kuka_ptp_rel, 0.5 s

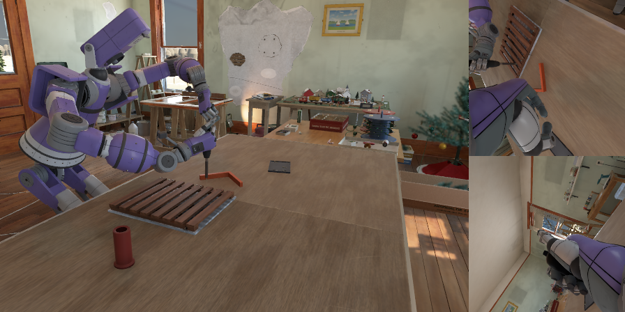R joints 103 55 -94 86 57 44 120, 618 -139 1001, 2 94 34, 99 -6 10, 0, tips 67 95 79, 21 34 77, 5 29 63, -11 28 59. L joints 151 50 -112 111 89 -56 -50, 568 170 963, 61 35 -71, 4 88 47, 3, tips 17 -34 107, 18 -60 108, 7 -43 74, -10 -40 66. Torso joints 328. Base. Camera 903 -1244 1237, -17 94 -29, 98 18 2

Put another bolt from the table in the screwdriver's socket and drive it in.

R: PTP_REL {A1 -0.97, A2 -0.95, A3 -1.52, A4 -1.79, A5 0.34, A6 2.21, A7 -1.30}
L: PTP_REL {A1 -0.09, A2 -0.03, A3 -0.05, A4 0.00, A5 -0.09, A6 0.07, A7 0.06}
L: GRIP(2.2)
SET_torso({t1 0.9})
